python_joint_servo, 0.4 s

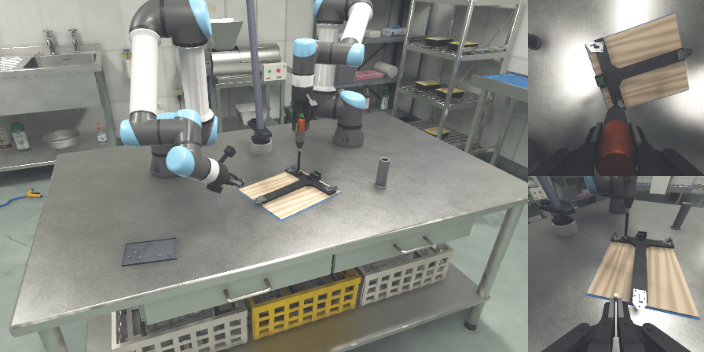R joints -14 11 124 91 55 31, 413 -229 95, -40 70 -59, 87 50 0, 2. L joints 40 -7 116 109 90 40, 297 49 218, 0 0 -100, 0 -100 0, 35. Camera 1451 -522 700, -82 31 -48, 35 94 0
right.servo_j([-0.252, 0.188, 2.162, 1.583, 0.952, 0.539])
right.gripper.move(0.002)
left.servo_j([0.692, -0.126, 2.029, 1.909, 1.569, 0.694])
left.gripper.move(0.035)

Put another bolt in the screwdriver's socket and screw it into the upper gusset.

right.gripper.move(0.000)
left.servo_j([0.689, -0.124, 2.032, 1.913, 1.569, 0.692])
left.gripper.move(0.000)
